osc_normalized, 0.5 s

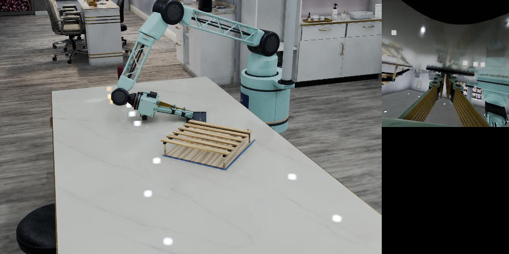R 573 347 28, -92 28 -27, -29 -96 0, 5. Base. Camera 1115 2313 786, -25 -89 -38, -96 28 -1

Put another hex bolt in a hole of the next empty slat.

[0.014, 0.065, 0.471, -0.105, -0.358, 0.141, 1.00, 0.000, 0.000, 0.000]
